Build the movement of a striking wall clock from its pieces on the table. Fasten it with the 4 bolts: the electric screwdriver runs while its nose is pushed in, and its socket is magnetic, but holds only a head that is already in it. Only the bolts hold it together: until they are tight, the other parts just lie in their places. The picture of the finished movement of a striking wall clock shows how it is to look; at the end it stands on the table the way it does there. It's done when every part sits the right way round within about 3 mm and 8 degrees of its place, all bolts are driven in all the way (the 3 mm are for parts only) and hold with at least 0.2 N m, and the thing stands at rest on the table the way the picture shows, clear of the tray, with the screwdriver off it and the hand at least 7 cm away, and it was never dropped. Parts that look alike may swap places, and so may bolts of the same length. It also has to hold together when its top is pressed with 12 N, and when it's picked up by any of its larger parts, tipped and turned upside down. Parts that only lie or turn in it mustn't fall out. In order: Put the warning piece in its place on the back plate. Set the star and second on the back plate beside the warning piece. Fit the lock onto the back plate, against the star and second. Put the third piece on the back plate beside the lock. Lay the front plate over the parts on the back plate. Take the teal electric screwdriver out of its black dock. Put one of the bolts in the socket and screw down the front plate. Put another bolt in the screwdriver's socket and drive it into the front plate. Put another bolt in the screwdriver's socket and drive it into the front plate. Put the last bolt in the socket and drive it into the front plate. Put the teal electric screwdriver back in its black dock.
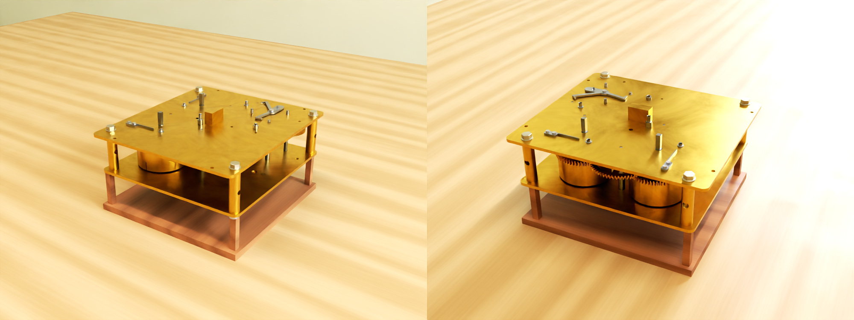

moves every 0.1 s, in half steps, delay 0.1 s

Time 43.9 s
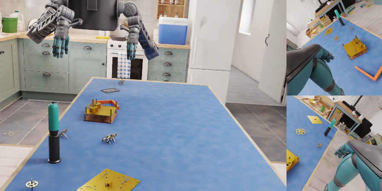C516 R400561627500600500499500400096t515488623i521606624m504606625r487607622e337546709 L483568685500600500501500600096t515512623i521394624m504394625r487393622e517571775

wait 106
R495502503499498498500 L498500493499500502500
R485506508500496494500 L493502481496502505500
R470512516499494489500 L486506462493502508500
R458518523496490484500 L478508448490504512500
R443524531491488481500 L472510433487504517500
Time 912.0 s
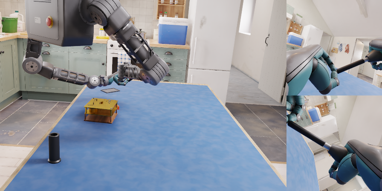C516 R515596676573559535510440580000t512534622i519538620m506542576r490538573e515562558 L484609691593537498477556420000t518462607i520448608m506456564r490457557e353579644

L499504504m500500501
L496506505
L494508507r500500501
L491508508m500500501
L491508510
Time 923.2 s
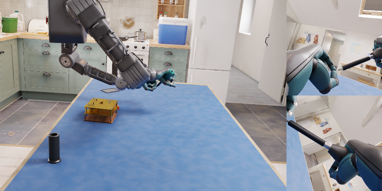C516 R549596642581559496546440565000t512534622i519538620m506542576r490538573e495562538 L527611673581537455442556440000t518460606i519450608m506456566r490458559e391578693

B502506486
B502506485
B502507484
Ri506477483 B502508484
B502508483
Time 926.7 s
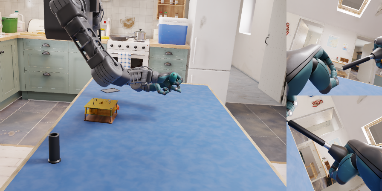C516 R555596617574559468567440545000t512534622i519538620m506542576r490538573e467562539 L545611654560537429425556465000t518460606i519450608m506456566r490458559e425578720

B500504492
B499511479
B499518466
B499519465
Ri505478484 B499513477
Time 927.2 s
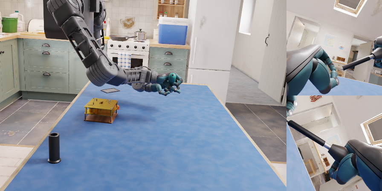C516 R553596613572559463570440540000t512534622i519538620m506542576r490538573e462562540 L546611650555537425422556470000t518460606i519450608m506456566r490458559e430578723

hold
B500500499
B500500499
B500501497
B499502496
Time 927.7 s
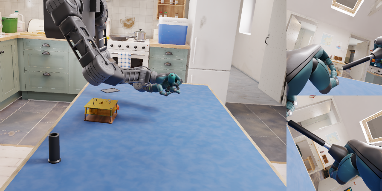C516 R553596611571559461571440538000t512534622i519538620m506542576r490538573e458562542 L547611648553537424422556472000t518460606i519450608m506456566r490458559e434578726

B499503495
B500504493
B500504492
B499505492
Ri506477483 B499505491
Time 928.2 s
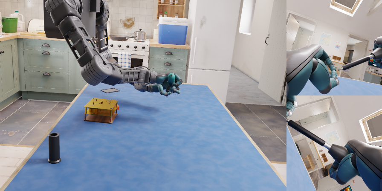C516 R552595609570559459571440536000t512534622i519538620m506542576r490538573e456562542 L547611647551537422421556474000t518460606i519450608m506456566r490458559e436578727

B499506490
B499506489
B499506488
B499506487
B498507486
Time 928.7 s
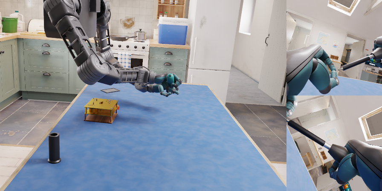C516 R551596607568559457573440533000t512534622i519538620m506542576r490538573e452562544 L548611645548537420420556477000t518460606i519450608m506456566r490458559e439578729

B498508486
B499508485
B498508484
B498508484
B498509483
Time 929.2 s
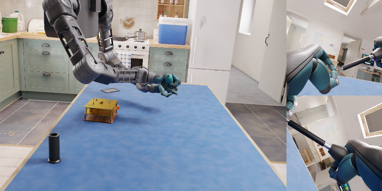C516 R549595603566559453575440529000t512534622i519538620m506542576r490538573e447562546 L548611641544537418419556482000t518460606i519450608m506456566r490458559e444578732

B497509483
B497509482
B498509482
B497510482
B497510482
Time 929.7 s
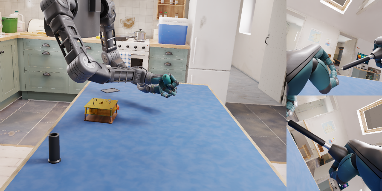C516 R546596600563559449576440524000t512534622i519538620m506542576r490538573e440562549 L547611638538537415418556487000t518460606i519450608m506456566r490458559e450578734

B497510482
B496509481
B496509481
B497509481
B497509482
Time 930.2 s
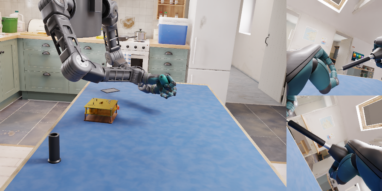C516 R542596596559559445578440519000t512534622i519538620m506542576r490538573e433562553 L546611634532537413417556493000t518460606i519450608m506456566r490458559e455578737

B496509482
B496509482
B496509482
B496508483
B496508483
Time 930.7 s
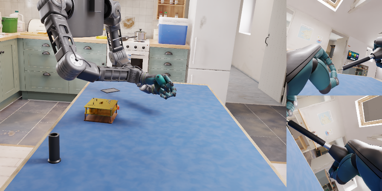C516 R538596593555559441579440514000t512534622i519538620m506542576r490538573e427562556 L544611630527537411417556498000t518460606i519450608m506456566r490458559e461578739

B496508483
B496507484
B496507485
B497507485
B497507485
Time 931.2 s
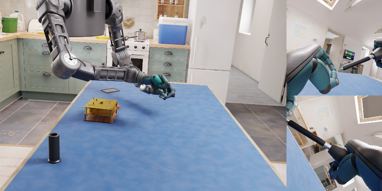C516 R534596590551559438580440509000t512534622i519538620m506542576r490538573e420562560 L542611627521537409417556503000t518460606i519450608m506456566r490458559e465578741

B496506486
B496505488
B497505489
Ri505478484 B498505489
B497504489
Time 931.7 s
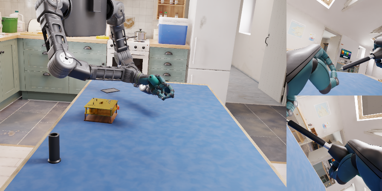C516 R530596587548559435580440505000t512534622i519538620m506542576r490538573e414562564 L540611624517537409417556507000t518460606i519450608m506456566r490458559e470578742

B497504491
B498504492
B498503493
B498502494
B499502495
